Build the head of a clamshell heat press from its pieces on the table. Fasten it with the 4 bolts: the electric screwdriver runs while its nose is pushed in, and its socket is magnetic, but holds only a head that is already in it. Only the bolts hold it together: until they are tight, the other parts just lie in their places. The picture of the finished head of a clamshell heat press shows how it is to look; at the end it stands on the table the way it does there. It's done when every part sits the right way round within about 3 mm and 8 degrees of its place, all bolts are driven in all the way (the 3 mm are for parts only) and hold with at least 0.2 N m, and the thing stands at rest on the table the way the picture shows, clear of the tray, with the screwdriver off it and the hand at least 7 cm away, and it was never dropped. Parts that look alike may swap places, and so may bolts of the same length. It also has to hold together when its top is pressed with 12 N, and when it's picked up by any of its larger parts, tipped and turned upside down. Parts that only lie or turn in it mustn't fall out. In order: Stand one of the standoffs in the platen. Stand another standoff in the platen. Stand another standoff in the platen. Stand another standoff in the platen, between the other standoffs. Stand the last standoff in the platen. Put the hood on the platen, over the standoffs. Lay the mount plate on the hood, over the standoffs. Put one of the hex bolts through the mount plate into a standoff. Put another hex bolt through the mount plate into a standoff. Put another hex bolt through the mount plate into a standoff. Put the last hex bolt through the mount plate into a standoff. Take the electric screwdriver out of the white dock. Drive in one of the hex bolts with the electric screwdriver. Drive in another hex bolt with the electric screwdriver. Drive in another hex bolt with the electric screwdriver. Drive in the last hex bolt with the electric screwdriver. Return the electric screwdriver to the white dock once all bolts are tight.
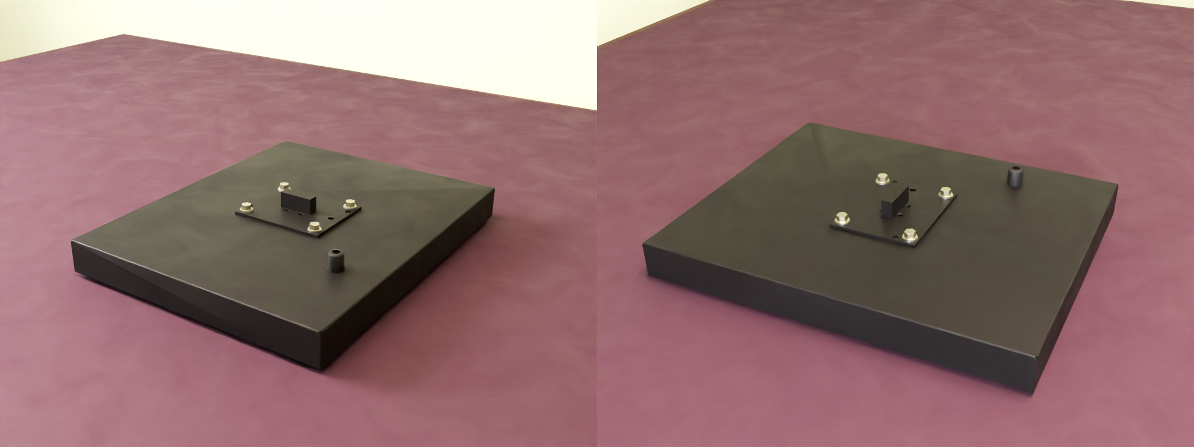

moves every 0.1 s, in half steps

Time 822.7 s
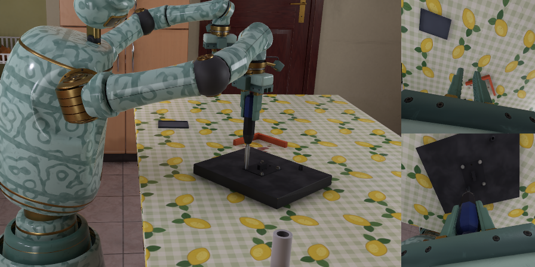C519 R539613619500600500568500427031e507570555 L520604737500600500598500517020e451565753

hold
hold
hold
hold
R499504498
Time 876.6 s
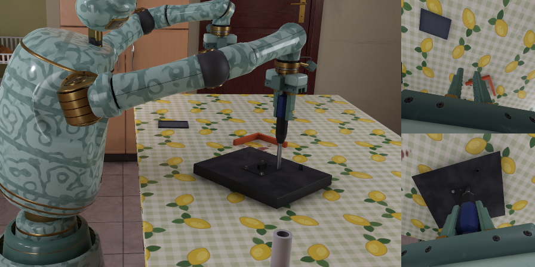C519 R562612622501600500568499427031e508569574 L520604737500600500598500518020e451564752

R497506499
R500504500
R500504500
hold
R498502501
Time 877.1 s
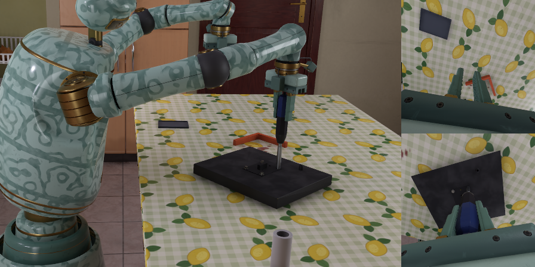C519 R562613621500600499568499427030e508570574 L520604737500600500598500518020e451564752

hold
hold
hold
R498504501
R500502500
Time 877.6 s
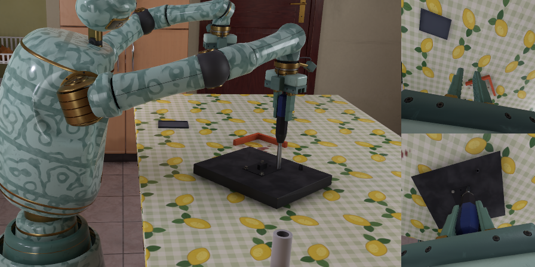C519 R562613622501600499568499427031e508570574 L520604737500600500598500518020e451564752

R500502500
hold
hold
hold
hold
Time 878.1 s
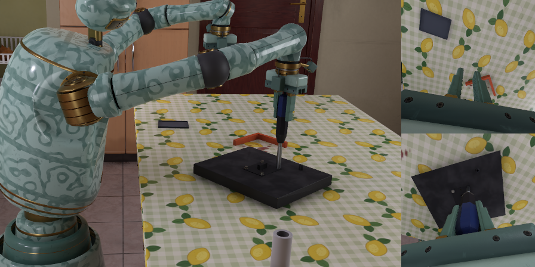C519 R562613621500600499568499427031e508570574 L520604737500600500598500518020e451564752

R498502501
hold
hold
hold
hold
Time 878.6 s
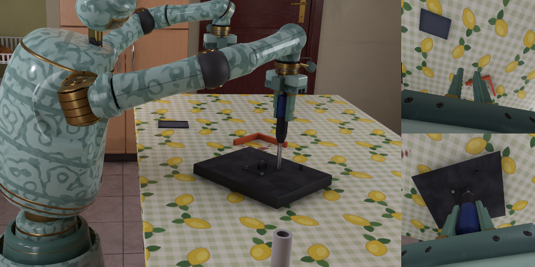C519 R562613621501600500568499427031e509570573 L520604737500600500598500518020e451564752

hold
hold
hold
hold
hold
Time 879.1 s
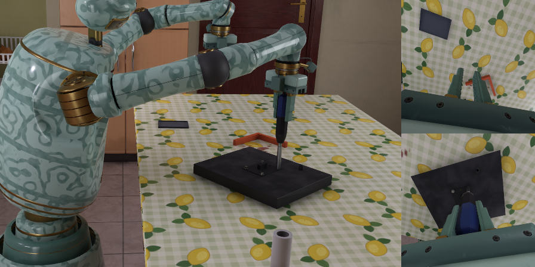C519 R562613621500600499568499427030e508570574 L520604737500600500598500518020e451564752

hold
R501506502
R500504500
hold
R499498498500500500500
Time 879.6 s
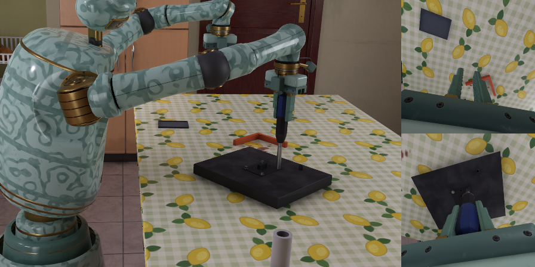C519 R562613622501600499568499427031e509570573 L520604737500600500598500518020e451564752

R500498500500500500500
hold
hold
hold
hold
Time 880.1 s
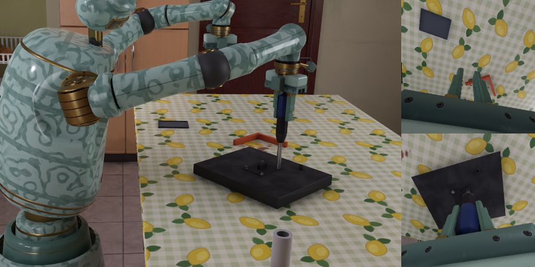C519 R562613622501600500568499427030e509570574 L520604737500600500598500518020e451564752

hold
hold
hold
R497500499
R497502499500500500500
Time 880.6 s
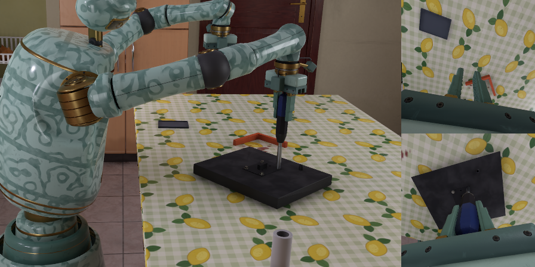C519 R562613622501600500568499427031e509570573 L520604737500600500598500518020e451564752

hold
hold
R498502501
hold
hold
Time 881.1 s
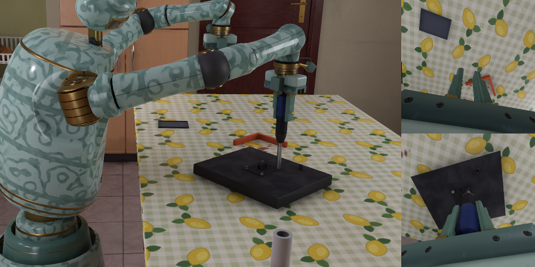C519 R562613622501600499568499427030e509570573 L520604737500600500598500518020e451564752

hold
hold
hold
hold
R500502500
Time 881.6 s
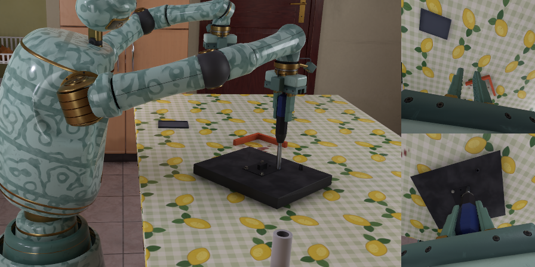C519 R562613621501600499568499427030e509570574 L520604737500600500598500518020e451564752

hold
R498502501
hold
hold
hold
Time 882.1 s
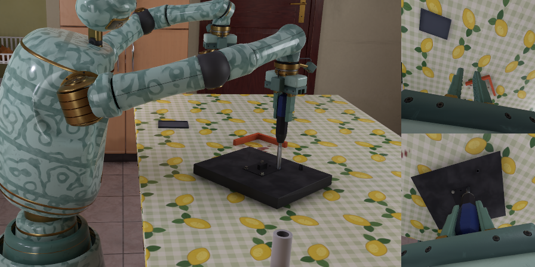C519 R562613622501600499568499427030e509570573 L520604737500600500598500518020e451564752

hold
hold
hold
R498502501
hold
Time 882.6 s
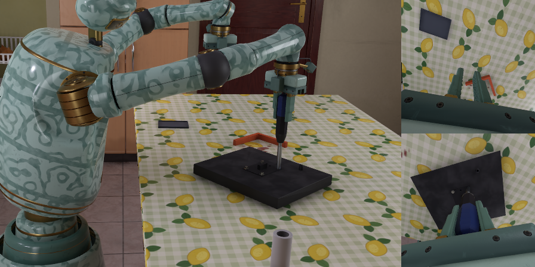C519 R562613622501600499568499427031e509570573 L520604737500600500598500518020e451564752

R500502500
hold
R498502501
hold
hold
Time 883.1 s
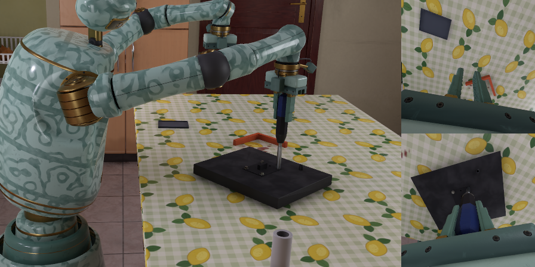C519 R562614622501600499568499427030e509570574 L520604737500600500598500518020e451564752

R498504501
R498502501
hold
hold
R499498498500500500500
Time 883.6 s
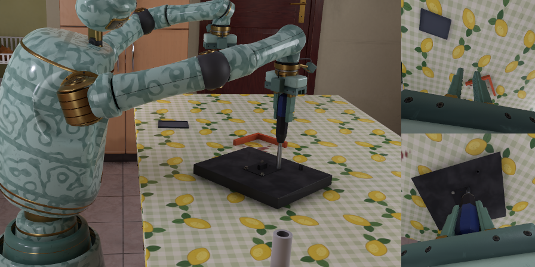C519 R562614622501600500568499427030e509570573 L520604737500600500598500518020e451564752

R497496499
hold
hold
hold
R499498498499500503500
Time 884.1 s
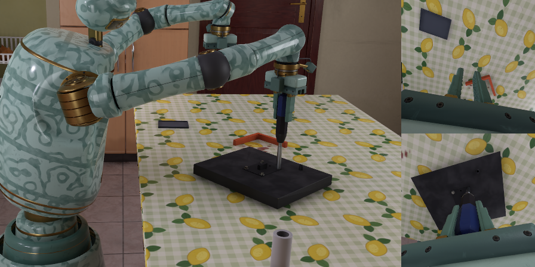C519 R562613622501600500568499427030e509570573 L520604737500600500598500518020e451564752

hold
R498500501
hold
R498498501
hold
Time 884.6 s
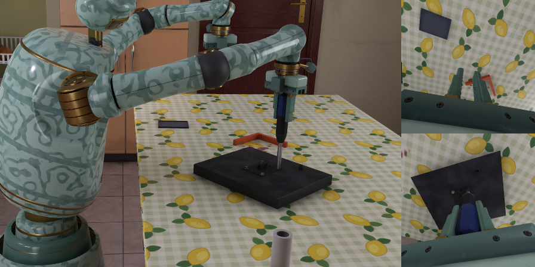C519 R562613622501600499568499427031e509570574 L520604737500600500598500518020e451564752

hold
hold
hold
hold
hold
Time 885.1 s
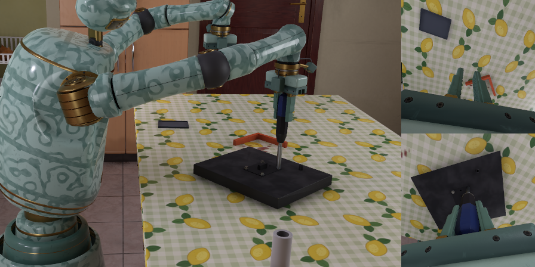C519 R562613622501600499568499427031e509570574 L520604737500600500598500518020e451564752

hold
R500500500
R498498501
hold
hold
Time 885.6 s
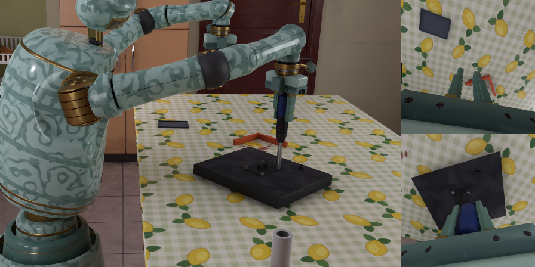C519 R562613622501600500568499427031e509570574 L520604737500600500598500518020e451564752

R497500499
hold
R499498498
R499500498
R500498500502500499500
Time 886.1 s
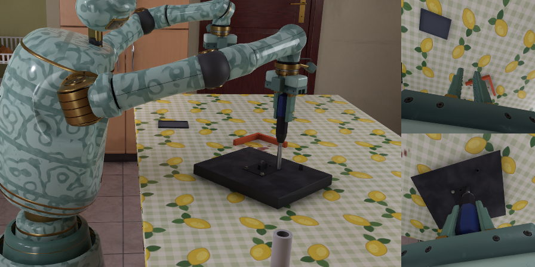C519 R562613621500600499568499427031e509570574 L520604737500600500598500518020e451564752

hold
hold
hold
R498500501
hold
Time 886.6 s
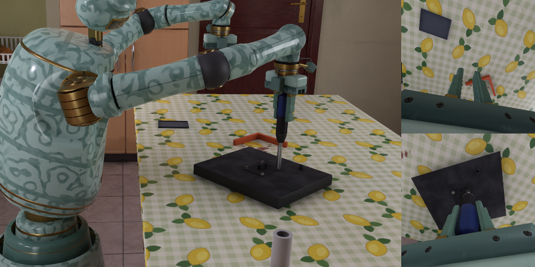C519 R562613621501600500568499427030e509570573 L520604737500600500598500518020e451564752

hold
hold
R500498500
hold
hold
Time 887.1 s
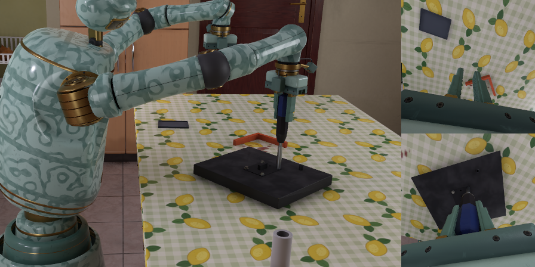C519 R562613621500600500568500427031e509570574 L520604737500600500598500518020e451564752

hold
hold
hold
hold
hold
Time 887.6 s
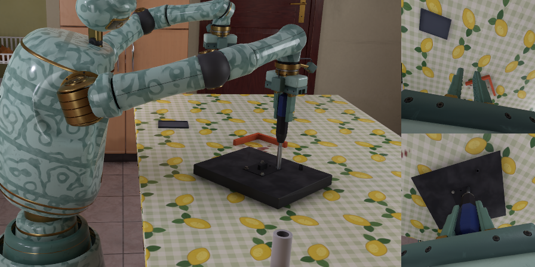C519 R562613621500600499568499427030e508570574 L520604737500600500598500518020e451564752

hold
R500502500
R497500499
hold
hold
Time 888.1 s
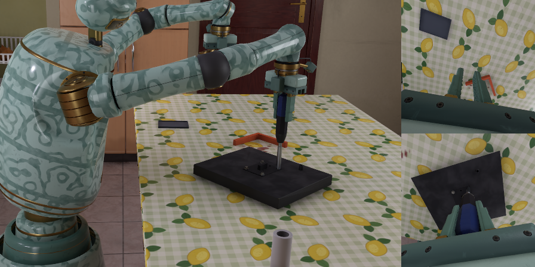C519 R562613621501600500568499427031e509570573 L520604737500600500598500518020e451564752

hold
hold
hold
hold
hold
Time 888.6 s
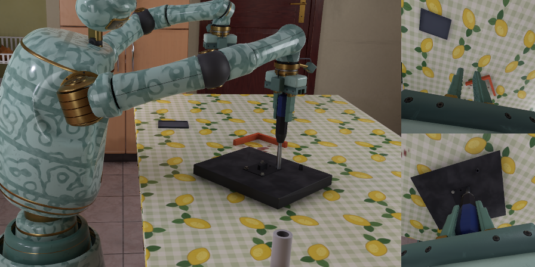C519 R562613622501600499568499427030e509570574 L520604737500600500598500518020e451564752

hold
R498500501
R498498501501500502500
R498498501
hold
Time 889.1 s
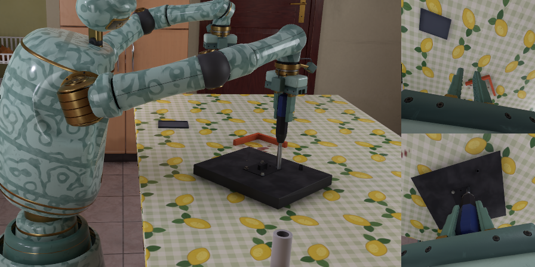C519 R562613621501600499568499427030e509570573 L520604737500600500598500518020e451564752

hold
hold
hold
hold
hold
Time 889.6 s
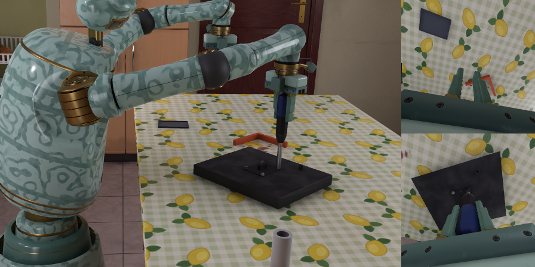C519 R562613622502600500568499427031e509570573 L520604737500600500598500518020e451564752

R497502499
R497500499
hold
hold
hold
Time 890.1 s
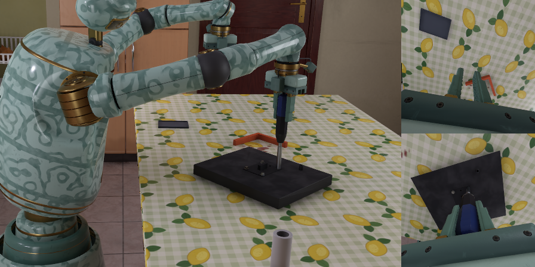C519 R562613622501600499568499427030e509570573 L520604737500600500598500518020e451564752

hold
hold
hold
hold
hold
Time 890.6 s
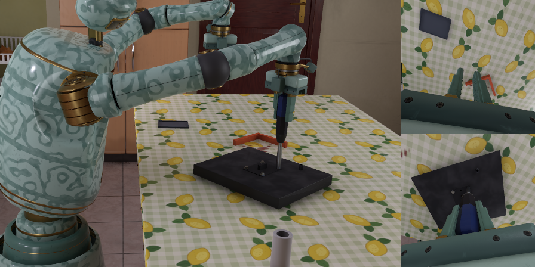C519 R562613621500600499568499427030e509570574 L520604737500600500598500518020e451564752

hold
hold
hold
hold
R498498501
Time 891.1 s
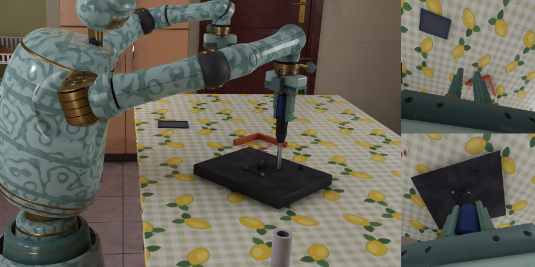C519 R562613621501600499568499427030e509570574 L520604737500600500598500518020e451564752

R498500501
R498498501
hold
hold
hold
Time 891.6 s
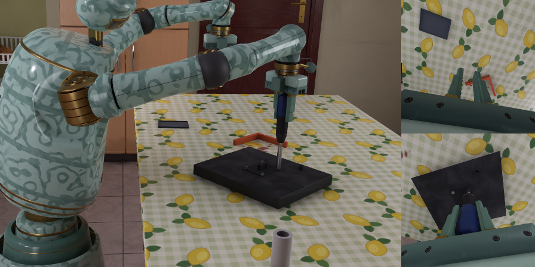C519 R562613622501600500568499427031e509570573 L520604737500600500598500518020e451564752

hold
hold
hold
hold
hold
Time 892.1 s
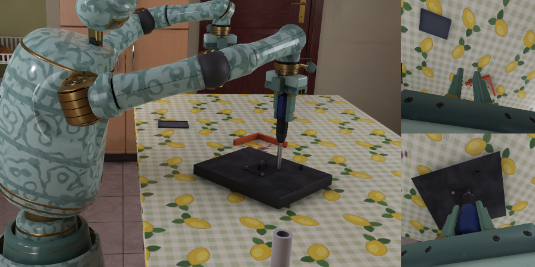C519 R562613622501600500568499427031e509570574 L520604737500600500598500518020e451564752

R497500499
R497498499
hold
hold
hold
